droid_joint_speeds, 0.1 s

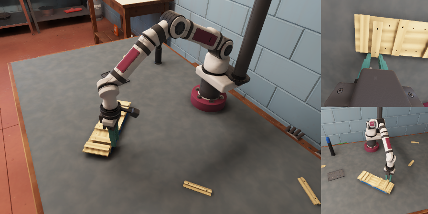R joints -5 56 72 -16 60 30, 506 44 40, 1 0 -100, -66 -75 0, 22. Camera 667 580 685, -42 -63 -66, -85 53 4

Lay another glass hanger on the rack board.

[0.00, 0.01, 0.00, 0.01, -0.02, 0.01, 0.80]
